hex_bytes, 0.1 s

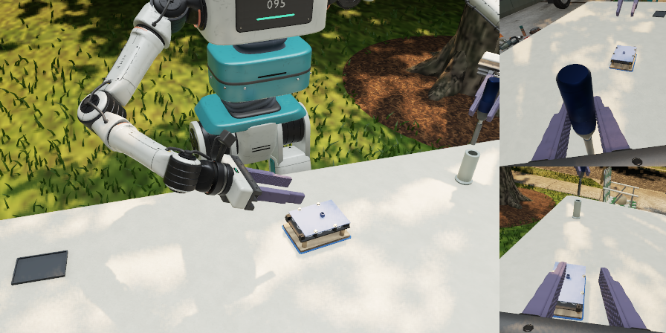R 89 644 778, 83 44 34, 38 -1 -92, 50. L 584 597 1024, -55 52 -65, -76 0 64, 33. Base. Camera 831, 0 60 80, 100 0 0

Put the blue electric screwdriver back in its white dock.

8008008008008008009B97C37EE7F080B8067F5D2E800800800
